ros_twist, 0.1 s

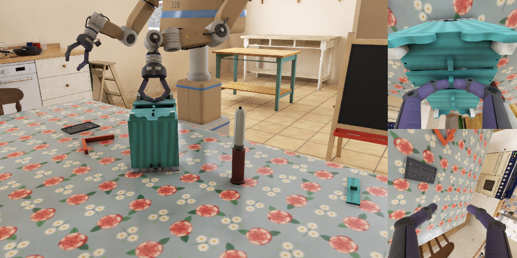R 551 -296 297, 66 5 -75, 73 18 66, 58, tips 0 -38 146, 0 37 147. L 540 222 189, 27 25 -93, -70 72 -1, 3, tips 0 8 130, 0 -12 130. Base. Camera 1337 1081 494, -72 -61 -33, -64 77 -1

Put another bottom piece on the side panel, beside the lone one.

right_twist: {linear: {x: 0.000, y: 0.000, z: 0.000}, angular: {x: 0.00, y: 0.00, z: 0.00}}
right_gripper: {position: 0.059}
right_thumb: {thumb_x: 0.000, thumb_y: 0.000, thumb_z: 0.000}
right_index: {index_x: 0.000, index_y: 0.000, index_z: 0.000}
left_twist: {linear: {x: -0.005, y: 0.001, z: -0.010}, angular: {x: 0.00, y: 0.00, z: 0.00}}
left_gripper: {position: 0.000}
left_thumb: {thumb_x: 0.000, thumb_y: 0.000, thumb_z: 0.000}
left_index: {index_x: 0.000, index_y: 0.000, index_z: 0.000}
cmd_vel: {linear: {x: 0.000, y: 0.000}, angular: {z: 0.00}}
